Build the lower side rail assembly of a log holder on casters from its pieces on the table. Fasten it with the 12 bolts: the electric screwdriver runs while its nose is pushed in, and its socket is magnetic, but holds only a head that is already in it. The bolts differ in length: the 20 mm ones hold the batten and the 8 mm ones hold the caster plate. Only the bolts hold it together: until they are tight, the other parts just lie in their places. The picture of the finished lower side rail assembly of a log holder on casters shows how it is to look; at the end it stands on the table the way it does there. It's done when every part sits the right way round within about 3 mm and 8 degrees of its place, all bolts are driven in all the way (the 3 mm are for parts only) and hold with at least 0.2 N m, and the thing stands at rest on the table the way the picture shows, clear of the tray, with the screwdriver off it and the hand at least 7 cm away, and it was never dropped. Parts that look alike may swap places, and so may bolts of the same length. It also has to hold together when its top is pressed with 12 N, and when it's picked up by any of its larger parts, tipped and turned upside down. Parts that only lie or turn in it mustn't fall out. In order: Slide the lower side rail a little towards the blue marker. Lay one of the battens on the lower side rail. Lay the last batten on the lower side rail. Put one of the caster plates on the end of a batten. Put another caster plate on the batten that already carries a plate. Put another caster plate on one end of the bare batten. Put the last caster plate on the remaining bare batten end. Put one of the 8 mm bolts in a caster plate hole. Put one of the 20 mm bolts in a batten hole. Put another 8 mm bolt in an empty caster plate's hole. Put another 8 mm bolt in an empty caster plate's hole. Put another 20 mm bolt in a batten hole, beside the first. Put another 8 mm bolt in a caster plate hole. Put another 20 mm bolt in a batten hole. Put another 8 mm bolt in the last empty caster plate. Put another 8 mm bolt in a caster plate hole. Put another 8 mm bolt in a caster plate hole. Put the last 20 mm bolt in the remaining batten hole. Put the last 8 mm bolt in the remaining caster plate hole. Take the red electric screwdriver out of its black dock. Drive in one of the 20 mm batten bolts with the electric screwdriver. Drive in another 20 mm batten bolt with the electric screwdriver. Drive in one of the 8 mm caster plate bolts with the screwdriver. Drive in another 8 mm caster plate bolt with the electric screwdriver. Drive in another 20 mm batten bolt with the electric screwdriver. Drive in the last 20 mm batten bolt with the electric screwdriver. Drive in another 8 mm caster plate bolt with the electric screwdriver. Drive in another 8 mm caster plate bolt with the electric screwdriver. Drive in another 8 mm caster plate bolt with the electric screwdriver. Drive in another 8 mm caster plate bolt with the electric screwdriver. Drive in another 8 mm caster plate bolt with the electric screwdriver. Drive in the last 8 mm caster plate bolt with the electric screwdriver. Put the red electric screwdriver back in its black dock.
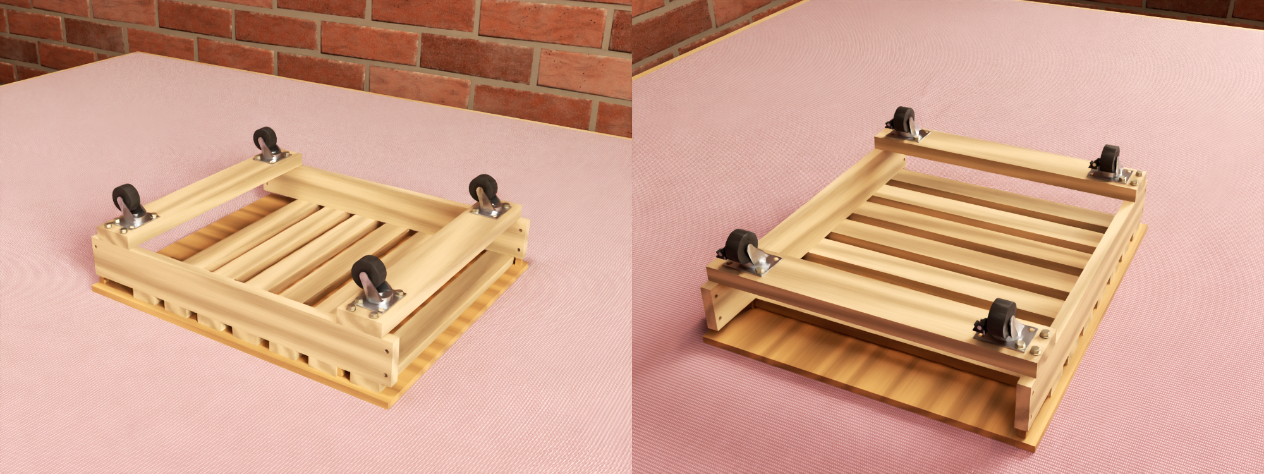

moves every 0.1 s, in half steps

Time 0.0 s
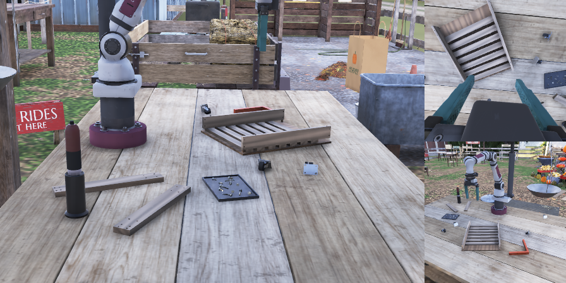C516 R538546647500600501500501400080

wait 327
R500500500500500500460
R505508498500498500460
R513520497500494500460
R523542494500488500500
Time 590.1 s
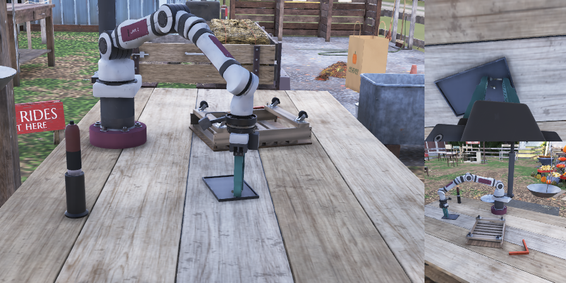C516 R519617549500600500484500401028

hold
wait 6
R500500500500500500491
hold
hold
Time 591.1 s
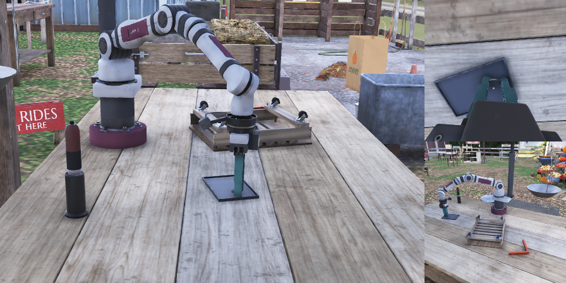C516 R519617548500600500484500401023

R500500500500500500493
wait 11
R502494501
R505484504500502500500
R513480524500508500500
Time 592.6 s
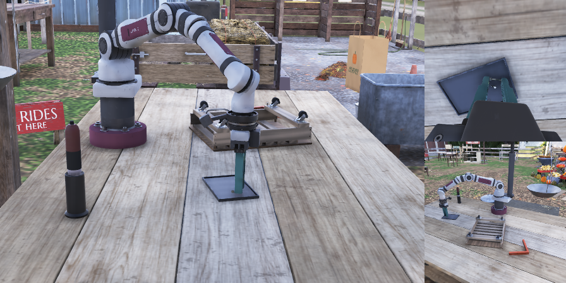C516 R520615549500600500483500401023

R524482552500516500500
R527488576500524500500
R528494592502528501500
R522498600503530499500
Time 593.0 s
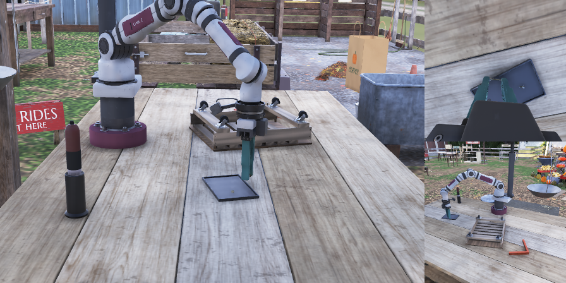C516 R525613566500600499466499406023

R512502606503532499500
R503502608503532499500
R494498606502532501500
R486498605504532500500
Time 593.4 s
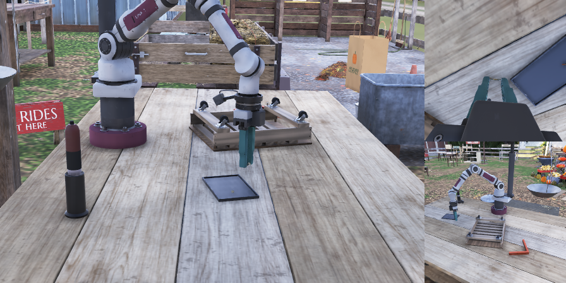C516 R525613589500600499444499417023

R480500604504530500500
R477506591504526500500
R477514569504520502500
R483520543502514501500
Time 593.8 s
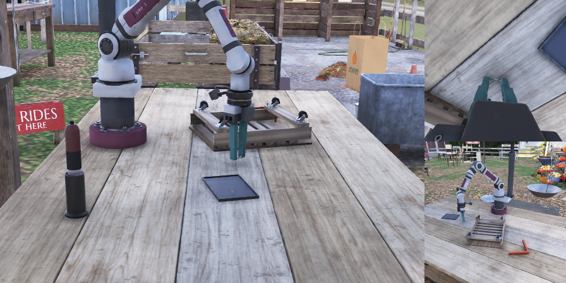C516 R520615605500600500431500428023

R494524522
R498518508
R502508501
R500502500
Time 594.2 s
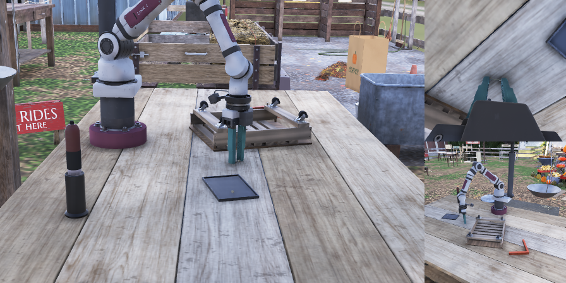C516 R520618607500600500430500429023

hold
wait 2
R500500500500500500514
R500500500500500500506
hold
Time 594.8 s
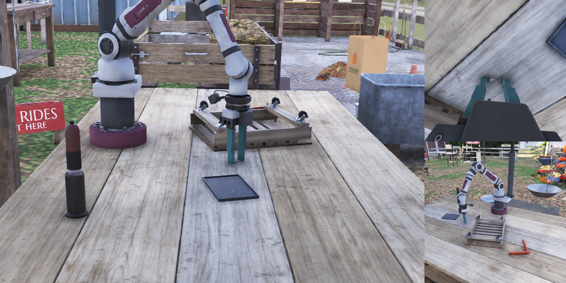C516 R520618607500600500430500429030

hold
hold
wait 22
R500492500502498501500
R499482502501494503486
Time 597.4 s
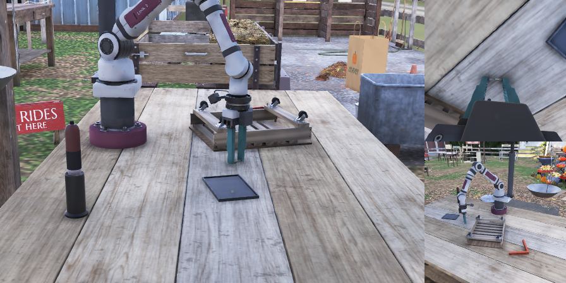C516 R520617607500600501430500428029

R501480507500480509500
R500484513499460520500
R497490514500446527500
R494496513501442530500
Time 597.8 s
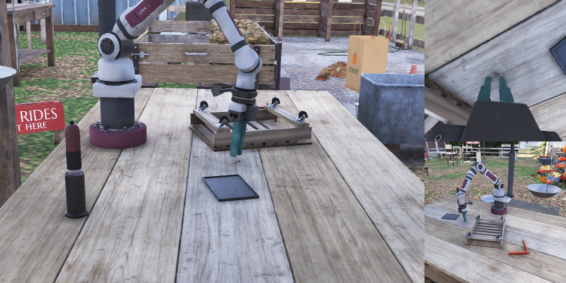C516 R520613609487599499451493413015

R494498508500440531500
R496496503499442533500
R498496499499442533500
R499496497497444534500
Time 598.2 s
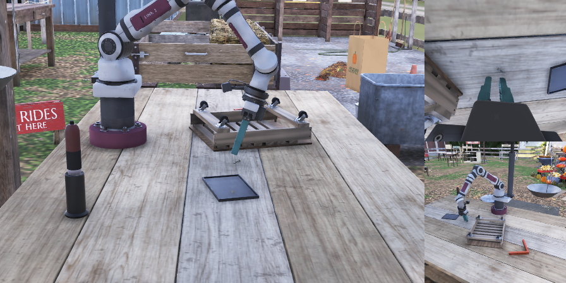C516 R519612610467594489496486401015

R503494495496446536500
R506494492495446538500
R512494495494446539500
R516492499491448540500
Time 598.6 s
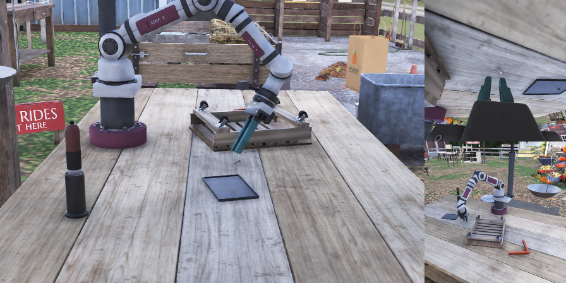C516 R520611609451581469539488409015

R521492502490452542500
R524492505488454543500
R518500504489464535500
R504510500492478521500
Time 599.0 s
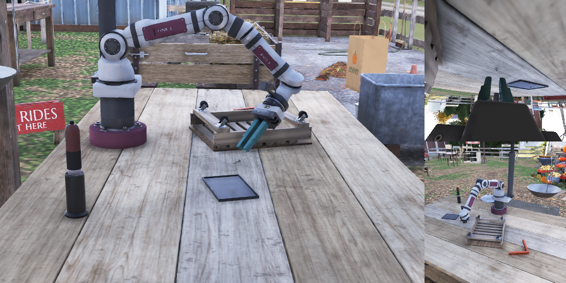C516 R524610610443562446568498426015

R497512496495490511500
R499506497498496504500
hold
hold
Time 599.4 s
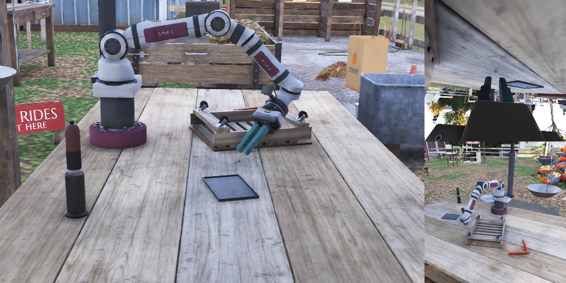C516 R524611609443559442571500430015

hold
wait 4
R498502499
R495508496
R493514492
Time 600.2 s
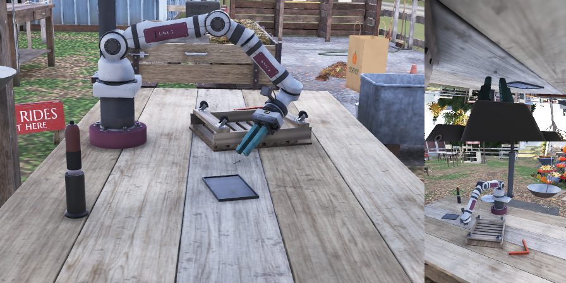C516 R523612609443559442571500430015

R494516490
R493516492
R492512494
R493508496
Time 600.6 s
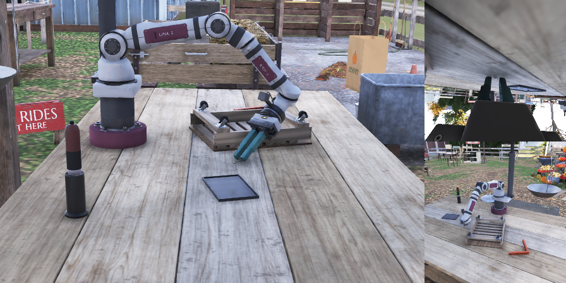C516 R522615607443559442571500430015

hold
R500502500
hold
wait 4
R500500500500500500492
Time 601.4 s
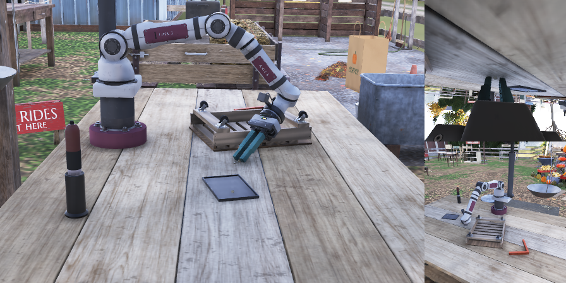C516 R522616607443559442571500430015

hold
hold
R500500500500500500497
hold
hold
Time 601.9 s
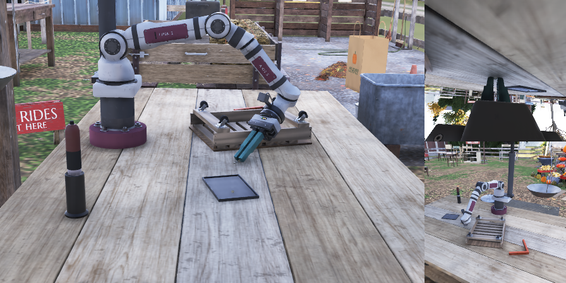C516 R522616607443559442571500430006

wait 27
R500492500
R500480500
R501462503498500499500
R505442507497500496500
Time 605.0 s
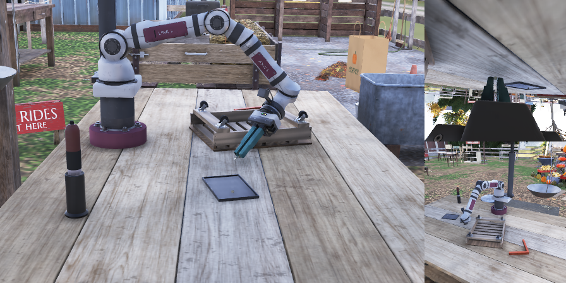C516 R522611607444559442571499430006

R510436525491502487500
R518442549484502474500
R522458569478504463500
R519474583476508453500
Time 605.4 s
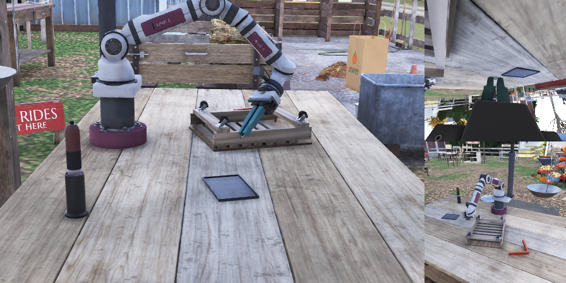C516 R525599617454562436568479430006

R517484593477510446500
R514486598481512444500
R507486599486514442500
R499488598491514442500
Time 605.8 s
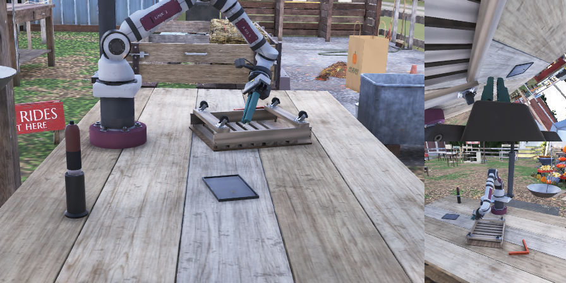C516 R527596637476566429547444431006

R489488599497514443500
R483488599502516441500
R475488597509518442500
R469488594512520444500
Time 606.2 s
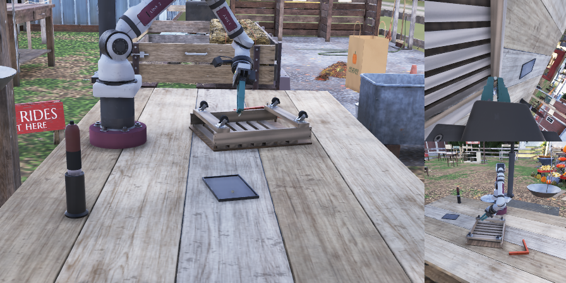C516 R525594655496571430516431429006

R464486591518522446500
R457484588521524448500
R447482585527526451500
R440482582530526452500
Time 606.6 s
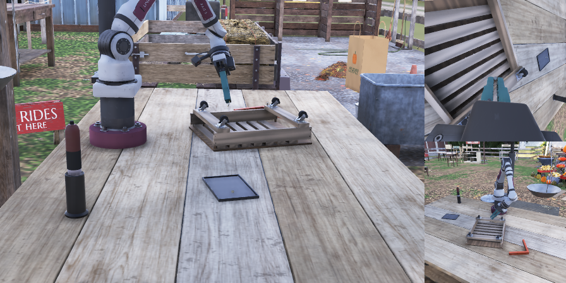C516 R514590676518578440474445421006

R432484576534528459500
R425482566536528462500
R423486558538530468500
R423494549538530472500
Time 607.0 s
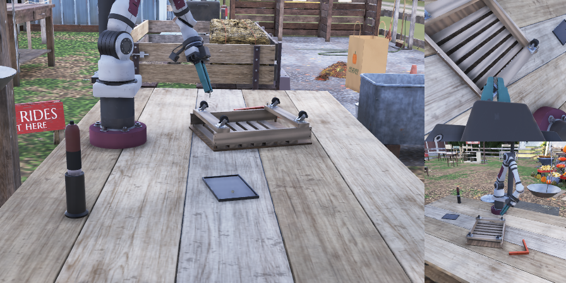C516 R501586689531583453448473419006

R436514535533526478500
R456538521524520487500
R477546511515512496500
R491540505
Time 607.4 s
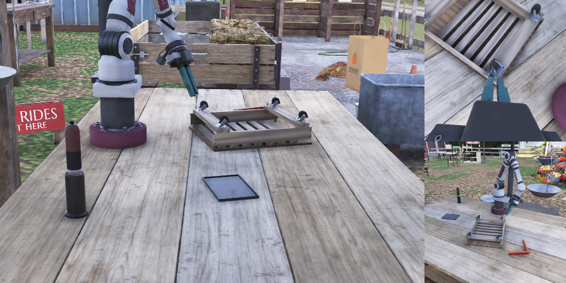C516 R489592695537586465433499426006

R499526502
hold
R500502500
hold
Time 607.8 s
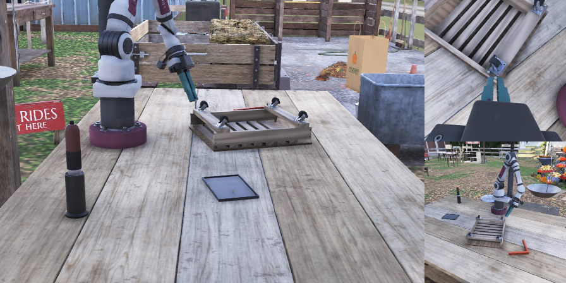C516 R489595696536587466433499426006

hold
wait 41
R503504499
R504508497
R504508495
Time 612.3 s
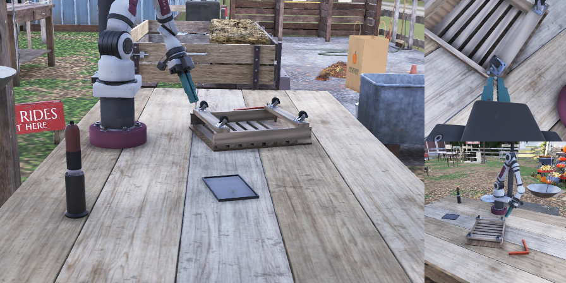C516 R489596695536587466433499426006

R504506495
R502504496
hold
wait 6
R498500499
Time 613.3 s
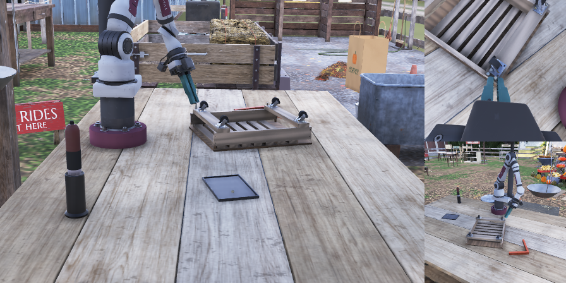C516 R490597695536587466433499426006

R498504499
R500508500
hold
hold
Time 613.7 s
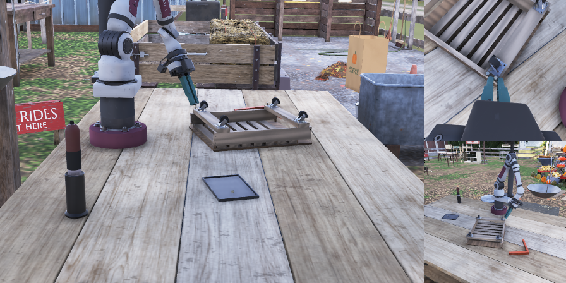C516 R490598695536587466433499426006

hold
hold
hold
hold
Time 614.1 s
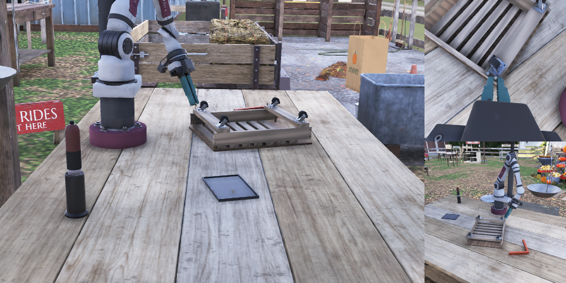C516 R490598695536587466433499426006

R501502498
R501508498
R501512498
R501512498
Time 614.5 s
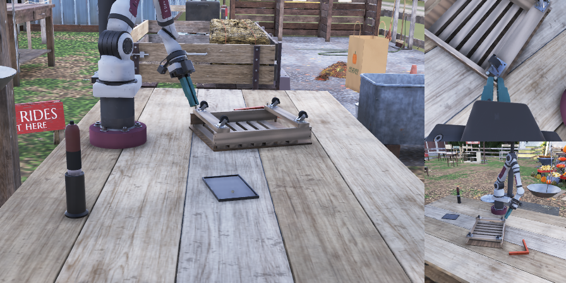C516 R490599695536587466433499426006

R501510498
hold
hold
hold
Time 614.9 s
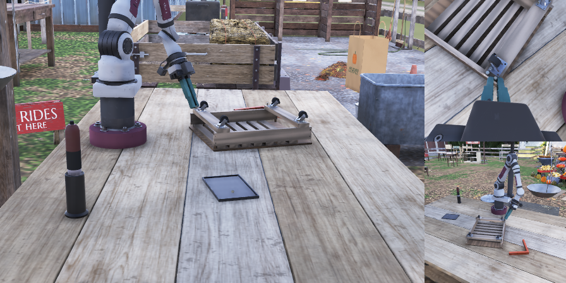C516 R490600695536587466433500426006

hold
hold
R501502498500500500503
hold
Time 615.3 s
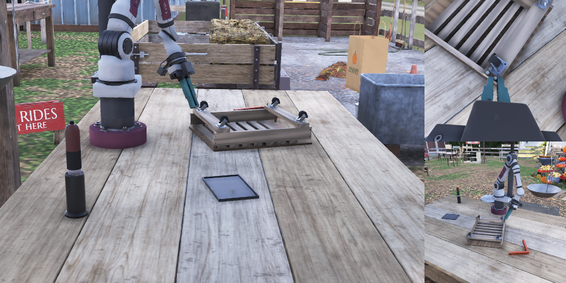C516 R490600695536587466433500426006

hold
hold
hold
hold
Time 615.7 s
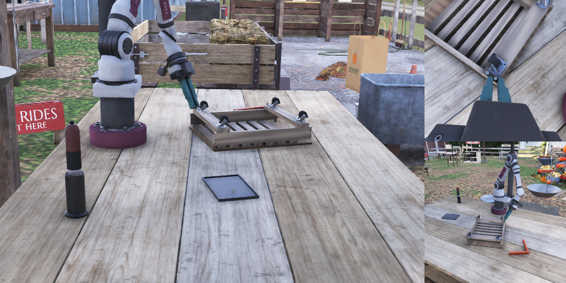C516 R490601694536587466433499426008

hold
hold
hold
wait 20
R500492500
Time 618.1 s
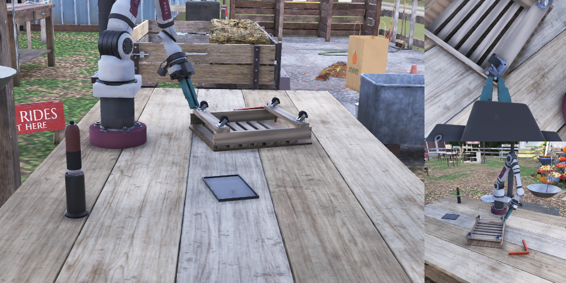C516 R490601694536587466433500426008

R500478500
R503460499497498501500
R508448497496496503500
R519452494494494508500
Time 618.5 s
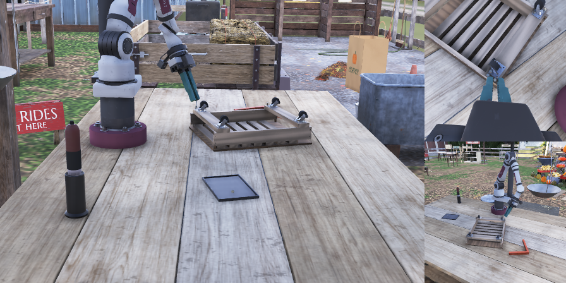C516 R490593694536587466434498425008

R535464488488488516505
R552482481482482522500
R564498469481476529500
R571506459484472532497
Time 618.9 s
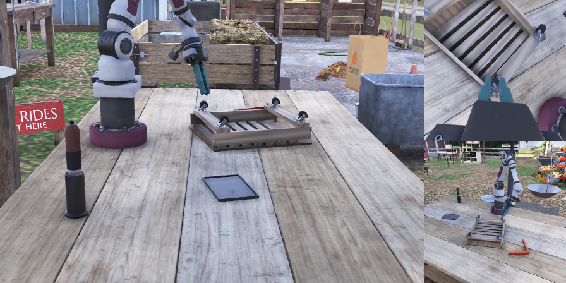C516 R500589690525589461446480419013

R573510451488472534500
R572516444489470535500
R569518441492470534500
R567518432498468532500
